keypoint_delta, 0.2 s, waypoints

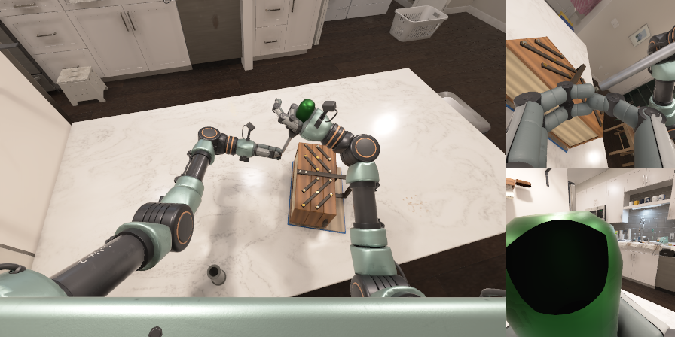R 58 372 449, -83 -20 52, 53 -4 85, 0, tips 0 6 136, 12 -30 59, -12 -31 60. L 92 563 430, 98 15 -11, 4 -73 -68, 0, tips 0 4 129, 12 -4 130, -12 -4 130. Base. Head 0 56. Camera 785, 0 83 56, 100 0 0

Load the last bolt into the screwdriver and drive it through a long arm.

R501498501499502497499501498t500508497i496542462m503542460 L501497501499501497499501497t500498499i500502499m500502499 B500500500 E500500
